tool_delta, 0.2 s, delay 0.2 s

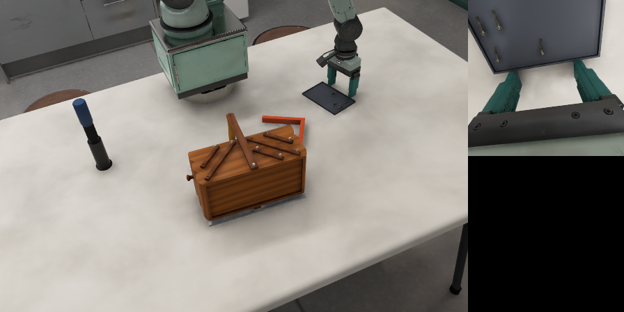R 287 906 1205, 1 100 0, -61 1 79, 80. Camera 920, -5 70 71, 100 8 0

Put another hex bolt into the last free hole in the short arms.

R533500501499501500500
